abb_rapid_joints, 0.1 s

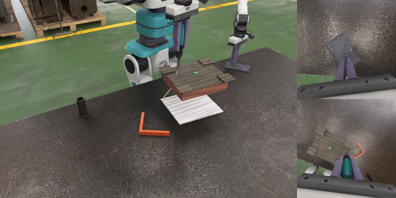R joints 117 53 -100 84 -75 103 32, 492 -339 361, 0 0 -100, 0 -100 0, 27. L joints 80 59 -109 108 -105 65 52, 399 293 32, 0 1 -100, -3 -100 0, 7. Torso joints 394. Base. Camera 1111 -1067 802, -60 54 -59, 67 74 0
T_ROB_R: MoveAbsJ [116.7,52.6,-99.9,83.9,-75.0,103.1,31.6], vmax, fine, tool0;
T_ROB_R: g_MoveTo 27.0;
T_ROB_L: MoveAbsJ [79.7,58.9,-109.2,108.1,-105.1,65.5,51.8], vmax, fine, tool0;
T_ROB_L: g_MoveTo 7.3;
Set_torso [394.0];
Set_base [0.0,0.0,0.0];

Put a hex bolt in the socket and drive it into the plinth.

T_ROB_R: MoveAbsJ [116.8,52.6,-99.8,83.9,-75.0,103.2,31.6], vmax, fine, tool0;
T_ROB_R: g_MoveTo 0.0;
T_ROB_L: MoveAbsJ [78.7,57.5,-109.1,105.8,-104.9,64.7,51.7], vmax, fine, tool0;
T_ROB_L: g_MoveTo 8.6;
